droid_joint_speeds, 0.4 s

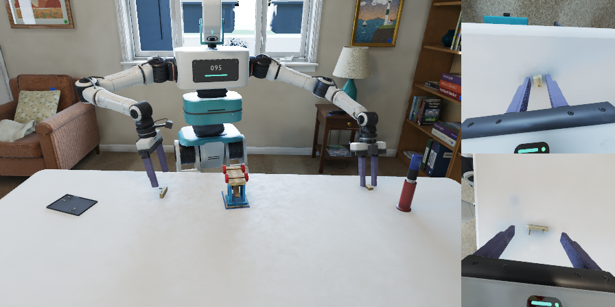R joints 68 67 -80 113 -97 75 -25, 419 -280 79, 6 16 -98, 93 -36 0, 111. L joints 55 61 -63 59 -98 58 -12, 568 534 18, 34 -4 -94, 11 99 0, 36. Torso joints 353. Base. Camera 1511 -280 642, -89 22 -40, 24 97 0

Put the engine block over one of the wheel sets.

[-0.05, -0.02, -0.03, -0.02, -0.05, -0.06, 0.00, 0.14, 0.00, 0.00, 0.00, 0.00, 0.00, 0.00, 0.00, 0.72, 0.000, 0.000, 0.000, 0.000]
